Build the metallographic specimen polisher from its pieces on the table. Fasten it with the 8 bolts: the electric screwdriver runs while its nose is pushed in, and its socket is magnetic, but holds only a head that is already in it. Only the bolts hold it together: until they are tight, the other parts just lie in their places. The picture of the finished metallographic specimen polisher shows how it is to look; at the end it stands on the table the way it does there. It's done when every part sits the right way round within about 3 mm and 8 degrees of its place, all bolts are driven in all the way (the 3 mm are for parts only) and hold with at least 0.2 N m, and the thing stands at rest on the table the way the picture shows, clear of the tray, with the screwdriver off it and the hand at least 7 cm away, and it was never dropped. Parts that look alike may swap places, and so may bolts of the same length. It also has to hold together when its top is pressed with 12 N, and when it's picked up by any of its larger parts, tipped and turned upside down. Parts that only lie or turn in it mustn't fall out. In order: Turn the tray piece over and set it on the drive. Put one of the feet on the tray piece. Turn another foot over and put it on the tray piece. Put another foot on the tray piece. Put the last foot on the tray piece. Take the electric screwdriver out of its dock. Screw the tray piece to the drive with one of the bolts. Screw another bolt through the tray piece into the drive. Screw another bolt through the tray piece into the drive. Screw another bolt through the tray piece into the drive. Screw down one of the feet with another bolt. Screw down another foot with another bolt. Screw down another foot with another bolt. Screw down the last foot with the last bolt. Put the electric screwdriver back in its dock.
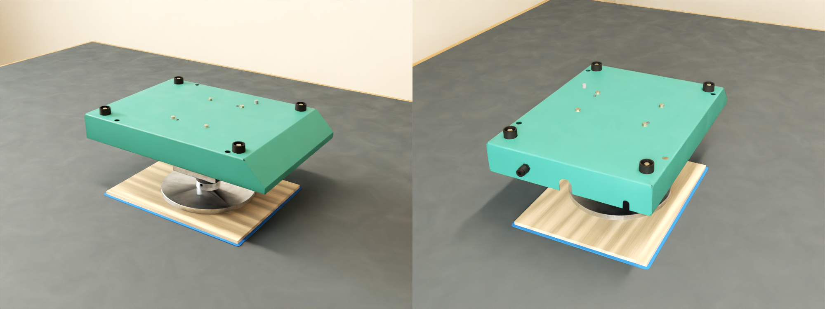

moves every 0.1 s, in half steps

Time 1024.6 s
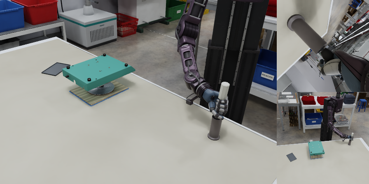C532 R575645444488508401598518490000t529554586i517532556m505530557r493527553l482526551e556603547

hold
R502500502
R502502502l499509488
R502504502
R502506500
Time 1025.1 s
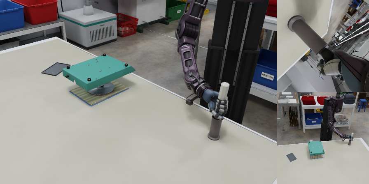C532 R575646444488508401598518490000t529554586i517532556m505530557r493527553l481526551e557603547

R502506500
R502506500
R502504502
R502504502
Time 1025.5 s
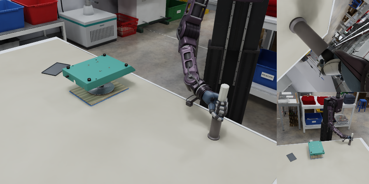C532 R575647444488508401598518490000t529554586i517532556m505530557r493527553l481526551e558603547

R502506502
R502506500l500510488
R502506500r498510492
R502498500
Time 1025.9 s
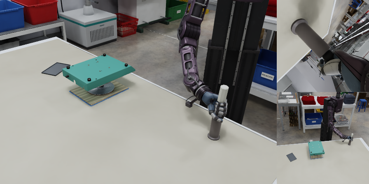C532 R574649444488508401598518490000t529554586i517532556m505530557r492527553l482526551e559603546

R504496500
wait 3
Rm499510493
hold
R502500500500500500500t499500500i500501500m500503497r500504497l499505494
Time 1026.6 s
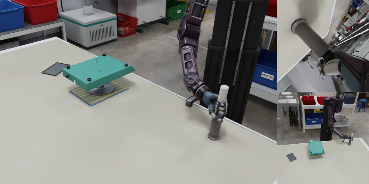C532 R575648444488508401598518490000t529554586i517532556m504530557r492527553l482526551e558603546

Rt499492508i500498514m500500503r500503499l499505495
Rt498473518i501509538m500509527r500502513l500501501
Rt488450518i502538547m499530543r498521541l499506522
Rt485449509i504556532m499556540r497547547l497531537
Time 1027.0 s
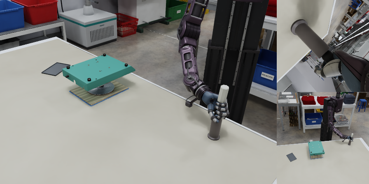C532 R575648445489508401598518490000t526528604i518541596m504538585r492529572l479526561e558603546

Rt489464500i501541510m499549521r498555532l497558528
Rt493481496i498521498m500525504l497551510
Rt496491498i498509498m500512500
Ri499506498m500506499r500511498l499511495
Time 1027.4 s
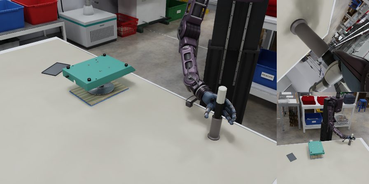C532 R575648444489508401598518490081t513491604i518586605m503585606r490583604l477582589e558603546

Ri500503499l499506497
R503500510
R507500528
R508500547
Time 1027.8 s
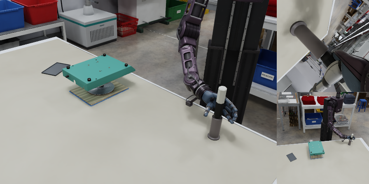C532 R575648446488508401598518490081t512490603i518588605m503589605r490590602l476588586e558604549

R510498563498500500500
R510492569
R510486569
R510478563
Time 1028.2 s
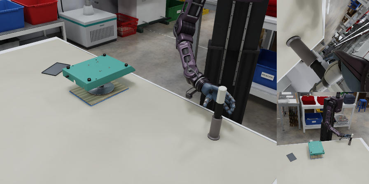C532 R576647459488508401598518490081t512489603i518588605m503589605r490590602l476588586e555605564

R507472560
R507474550
R505478536
R504486520
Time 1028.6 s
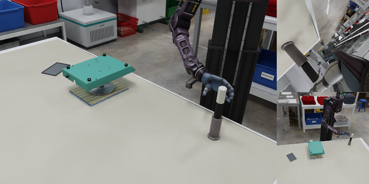C532 R578641472488508401598518490081t512489603i518588605m503589605r490590602l476588586e551603576

hold
hold
hold
hold
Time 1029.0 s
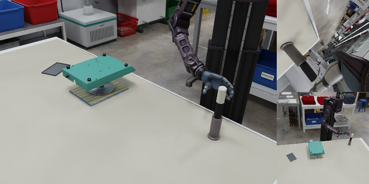C532 R578641473488508401598518490081t512489603i518588605m503589605r490590602l476588586e551602577

hold
hold
hold
hold
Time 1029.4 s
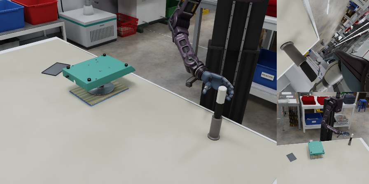C532 R578641473488508401598518490081t512489603i518588605m503589605r490590602l476588586e551602577

hold
hold
hold
hold
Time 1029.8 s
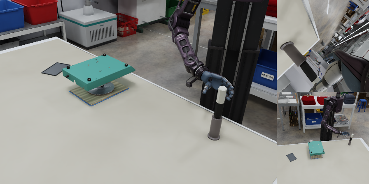C532 R578641473488508401598518490081t512489603i518588605m503589605r490590602l476588586e551602577

done
